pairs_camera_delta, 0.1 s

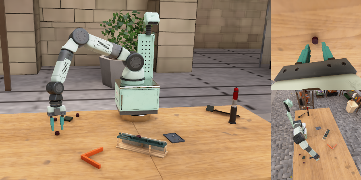R -434 211 1652, 3 99 10, 93 -7 36, 40. Camera 693, 3 -96 -26

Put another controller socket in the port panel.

position x=+0 y=-1 z=+2 rotation rx=+8.5 ry=-5.1 rz=+2.6
